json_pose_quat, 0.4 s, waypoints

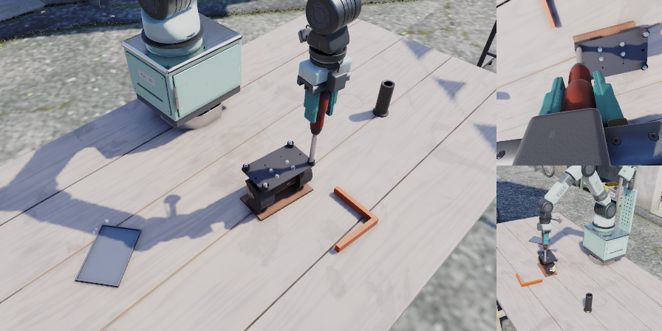R 472 -9 257, 0 0 -100, -21 -98 0, 35. Camera 879 -612 814, -51 49 -71, 70 71 -1
{"arm": {"position": [0.472, -0.009, 0.257], "rotation": [0.002, 0.995, -0.103, 0.001], "gripper": 0.035}}

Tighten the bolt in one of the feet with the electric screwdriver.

{"arm": {"position": [0.470, -0.009, 0.252], "gripper": 0.000}}
